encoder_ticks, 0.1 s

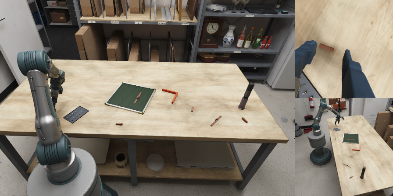R joints -18 25 110 31 42 72, 514 241 59, 1 36 -93, 97 21 9, 66. Torso joints 11. Base. Camera -475 -443 926, 77 1 -63, 3 -100 1
1849,2333,3298,2401,2521,2868,66,11,0,0,2048

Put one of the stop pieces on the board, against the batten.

1760,2325,3300,2242,2482,3095,66,11,0,0,2048
